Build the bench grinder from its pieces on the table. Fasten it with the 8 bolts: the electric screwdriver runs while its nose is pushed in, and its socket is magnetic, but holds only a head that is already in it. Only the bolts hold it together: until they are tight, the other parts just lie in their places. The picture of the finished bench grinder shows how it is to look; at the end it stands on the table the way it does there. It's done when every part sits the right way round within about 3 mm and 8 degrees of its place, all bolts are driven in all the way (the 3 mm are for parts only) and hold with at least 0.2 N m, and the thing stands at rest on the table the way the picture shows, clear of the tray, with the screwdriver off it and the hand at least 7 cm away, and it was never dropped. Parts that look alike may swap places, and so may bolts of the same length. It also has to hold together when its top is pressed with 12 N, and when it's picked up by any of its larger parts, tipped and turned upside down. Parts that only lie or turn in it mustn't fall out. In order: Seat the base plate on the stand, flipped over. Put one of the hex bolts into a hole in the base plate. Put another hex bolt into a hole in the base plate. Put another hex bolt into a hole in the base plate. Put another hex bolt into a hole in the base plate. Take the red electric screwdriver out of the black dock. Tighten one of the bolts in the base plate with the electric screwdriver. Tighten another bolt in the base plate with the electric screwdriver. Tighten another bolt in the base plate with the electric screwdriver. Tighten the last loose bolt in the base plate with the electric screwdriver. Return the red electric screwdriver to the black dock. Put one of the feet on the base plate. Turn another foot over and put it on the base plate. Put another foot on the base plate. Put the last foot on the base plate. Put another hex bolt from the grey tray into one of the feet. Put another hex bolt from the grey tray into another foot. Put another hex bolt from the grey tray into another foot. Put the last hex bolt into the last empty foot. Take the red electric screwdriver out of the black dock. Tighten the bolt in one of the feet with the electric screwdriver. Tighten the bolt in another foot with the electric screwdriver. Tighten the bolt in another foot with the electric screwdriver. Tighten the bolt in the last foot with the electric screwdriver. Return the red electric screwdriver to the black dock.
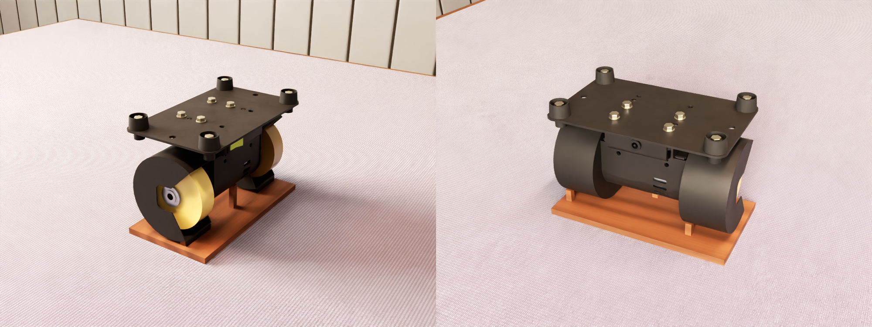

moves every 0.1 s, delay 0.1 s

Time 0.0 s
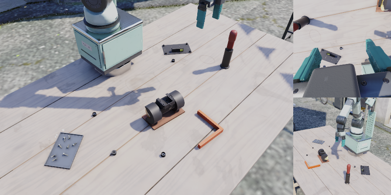C545 R558624480500600500429500430094e489526498

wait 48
R500500502500498500500
R500500504500496500486
R499501507500492500500
R498501511500489500500
R498501514500486500500
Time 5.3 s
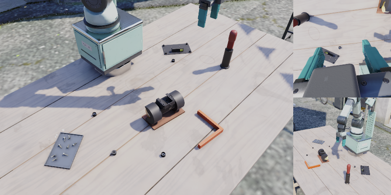C545 R557624483500600500437500422080e488525499

R497502516500483500500
R497504518500480500500
R497504519500480500500
R498505519500481500500
R497506518500481500500
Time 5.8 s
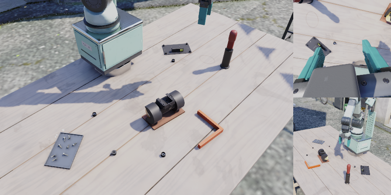C545 R556626492500600500467500405080e487524500

R497507517500481500500
R497507518500480500500
R496509519500480500500
R496510519500480500500
R496510518500481500500
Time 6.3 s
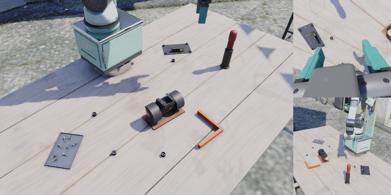C545 R554631502500600500503500400080e487524502

R495511518500481500500
R495512517500480500500
R495513518500480500500
R495514517500481500500
R495516517500481500500
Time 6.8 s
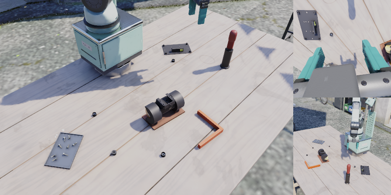C545 R551637511501600499539499408080e489525503

R495516517500481500500
R495517517500481500500
R494518517501480500500
R494518516500480501500
R494519516500481500500
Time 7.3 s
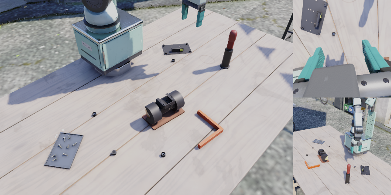C545 R548647520500600500569500428080e495528503

R495519516500482500500
R494519515500483500500
R494520515500482500500
R494521515500482500500
R494521515500483500500
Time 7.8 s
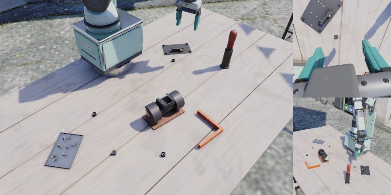C545 R545657528500600500589500454080e502533506

R493523515500482500500
R493524514500482500500
R493525515501482500500
R493526515501482500500
R493527514500482500500
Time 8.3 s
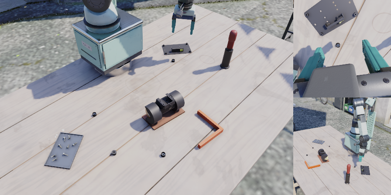C545 R541671536500600500599500487080e511540511

R493524513500483500500
R494522512500485500500
R496518509500488499500
R497512506500492499500
R498506503500496500500
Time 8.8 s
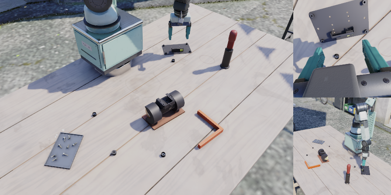C545 R538681542500600500599500511080e517547519

R499502502500498500500
R500501501
hold
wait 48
R500504500
R501509500
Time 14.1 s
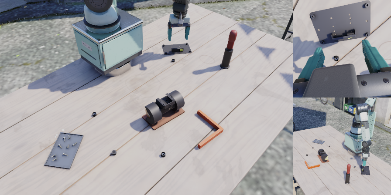C545 R538682542500600500599500513080e517548519

R502517501
R502523502
R502526502
R502524501
R501522501
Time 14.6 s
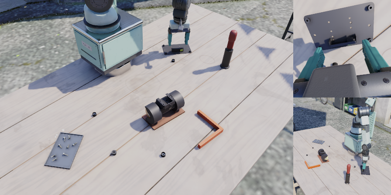C545 R539692543500600500599500513080e523557526

R501520501
R500514500
R500509499
hold
R500502500
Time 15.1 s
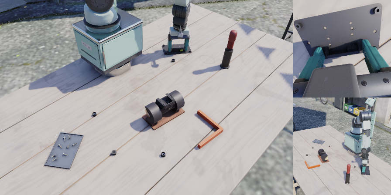C545 R539700543500600500599500513080e525562530

hold
hold
R500500500500500500460
R500500500500500500460
R500500500500500500460
hold
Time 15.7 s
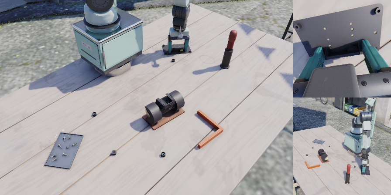C545 R539701543500600500599500513065e525562530

R500500500500500500460
R500500500500500500490
R500500500500500500490
R500500500500500500490
hold
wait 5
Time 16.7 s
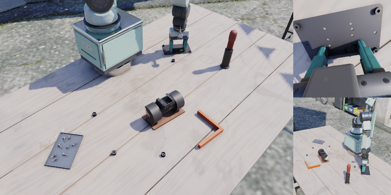C545 R539701543500600500599500513063e525562530

hold
hold
hold
hold
hold
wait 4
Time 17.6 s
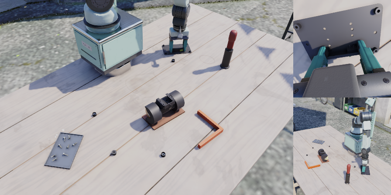C545 R539701543500600500599500513063e525562530

hold
hold
hold
hold
hold
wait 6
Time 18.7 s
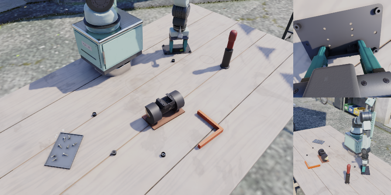C545 R539701543500600500599500513063e525562530

hold
hold
hold
hold
hold
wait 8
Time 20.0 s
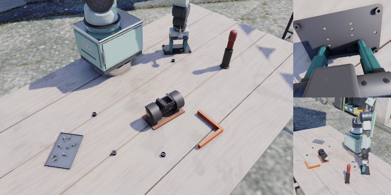C545 R539701543500600500599500513063e525562530

hold
hold
hold
hold
hold
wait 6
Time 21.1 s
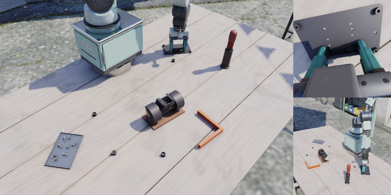C545 R539701543500600500599500513063e525562531

hold
hold
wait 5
R500498500
R500496500
R501492500
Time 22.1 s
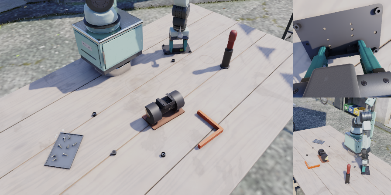C545 R539700543500600500599500513063e525562530

R500487501
R500481498
R501478493500499500500
R503477485500498500500
R504478476500497501500
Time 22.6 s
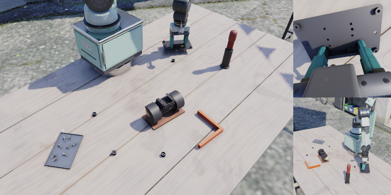C545 R540691540501600500599499514063e522554522

R505480466500496501500
R506481457501495500500
R506483452501494500500
R504485448500494500500
R503486447500494500500
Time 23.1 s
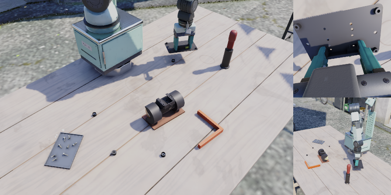C545 R543681517500600500597500524063e517547497

R501486448500495500500
R500486445500495500500
R497488446500494500500
R495489446500494500500
R494489445500494500500
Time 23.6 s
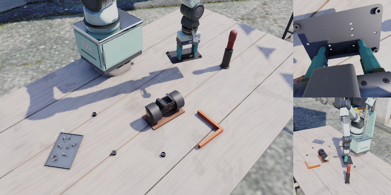C545 R542674488500600500594500535063e505545473

R492490445500494500500
R490491446500494500500
R487492448500494500500
R485493448500494500500
R483494448500494500500
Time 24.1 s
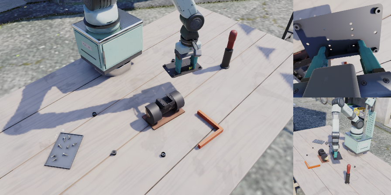C545 R537670459500600500589500545063e489545455

R481495449500494500500
R479495449500494500500
R478496452500494500500
R477498456500495500500
R479500462500495500500
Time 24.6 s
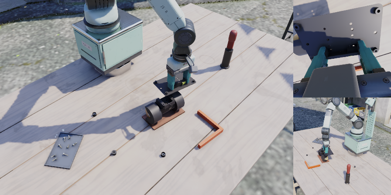C545 R526668433500600500584500555063e473548443

R482502467500496500500
R486503476500497500500
R490503483
R495503491500499500500
R498502497
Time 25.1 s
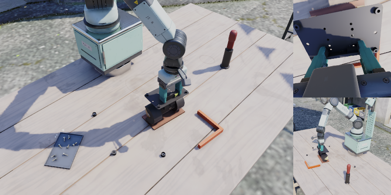C545 R520670421500600500581500559063e466552438

hold
R500499500
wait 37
R500500500
R500502500
R500504500
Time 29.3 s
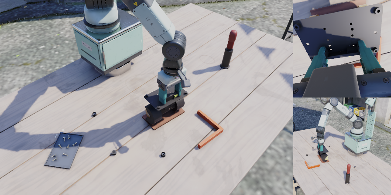C545 R520670421500600500581500559063e467552438

R500504500
R500504501500499500500
R500504501
R499505501
R499505500
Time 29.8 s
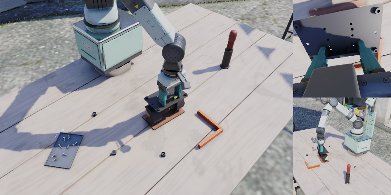C545 R520673421500600500580500560063e468554437

R500505500
R501504500
R500504500
R500504500
R500499500
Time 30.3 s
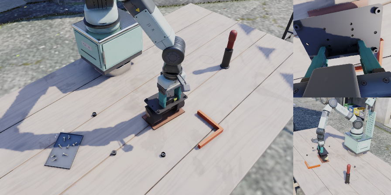C545 R520675421500600500580500560063e468555436

hold
hold
hold
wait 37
R500500500500500500515
hold
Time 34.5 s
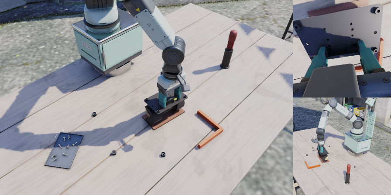C545 R520675421500600500580500560064e468555436

hold
hold
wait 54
R500498500
R500495500
R500491500
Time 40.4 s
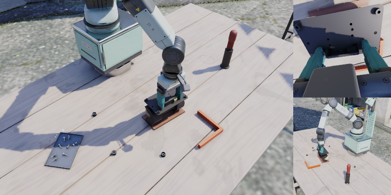C545 R520674421500600500580500560078e468554437

R500488500
R500485501499500502500
R501482502497500504460
R503480503495500507460
R504480504493500510460
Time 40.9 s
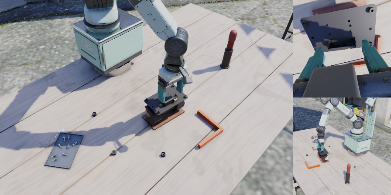C545 R520666422495600496580507559075e469548442

R505481506491500513460
R505482506490500515460
R506484506489500516471
R506486507489500516500
R505490507489500515500
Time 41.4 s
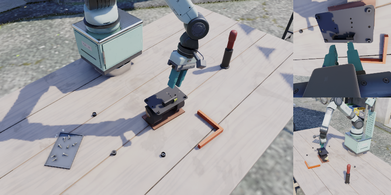C545 R523657425470593478574538555017e485545452

R506492508488500516500
R506495507488500516500
R506497507489500516500
R506500507490500515500
R507502507490500515500
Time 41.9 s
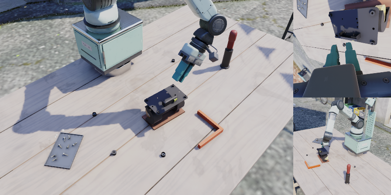C545 R526654429446574460559567544017e502552460

R506505507490500514500
R506507507490500514500
R506509507489500515500
R506511507489500514500
R507513508490500514500
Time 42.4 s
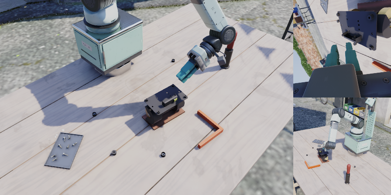C545 R529658433430548448539587529017e518567466

R507515508490500514500
R508518508490500515500
R508521509490500515500e527550522
R507522508490500515500e526551530
R507522508490499513500e522550533
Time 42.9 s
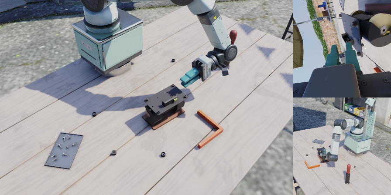C545 R533668437420518442514598511017e532591477

R506520506492499511500e515546529
R505516505494500508500e509538522
R503511503496500505500
R502506501498500503500e503514510
R501503500
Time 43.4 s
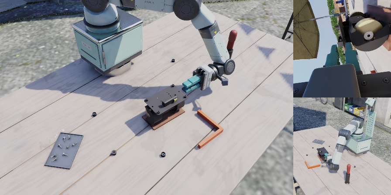C545 R535675439419501441501600500017e537609487

Re502502507
hold
hold
hold
hold
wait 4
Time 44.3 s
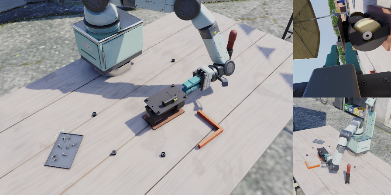C545 R536676439419501441501600500017e538609489

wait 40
R499500500500500500494
R498500499
R497500497
R496500496
R496500497
hold
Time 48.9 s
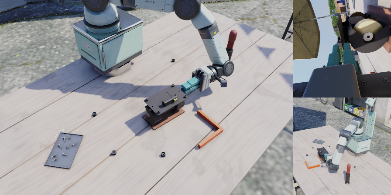C545 R534676438419501441501600500011e537608488

R499499500
hold
R500500500
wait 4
R498500499
R496500498
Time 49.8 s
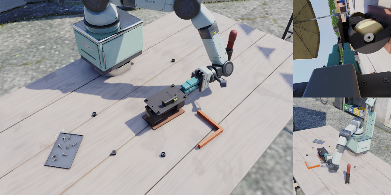C545 R534676438419501441501600500011e537608488

R496500497
R496500497
R495500496
R495500496
R496500497
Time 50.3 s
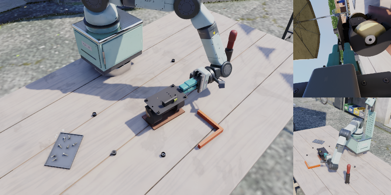C545 R531676436419501441501600500011e537607487

R496500498
R496500497
R496500497
R496500497
R496501497
